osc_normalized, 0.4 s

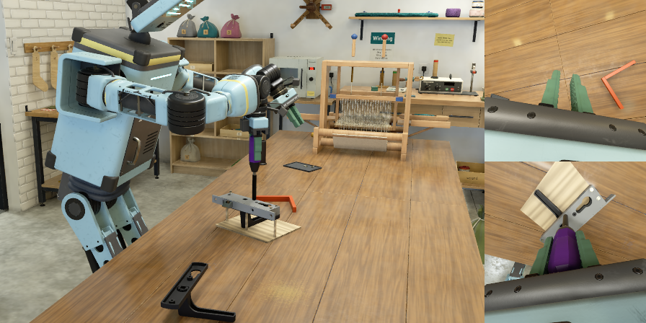R 470 -72 244, 1 1 -100, 50 -87 0, 33. L 538 351 276, 57 0 -82, -41 -86 -29, 17. Base. Camera 831 -1681 637, -24 94 -24, 97 24 1

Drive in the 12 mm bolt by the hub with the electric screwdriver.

[0.000, 0.000, 0.000, 0.000, 0.000, 0.000, 1.00, 0.000, 0.000, 0.000, 0.000, 0.000, 0.000, 0.69, 0.000, 0.000, 0.000]
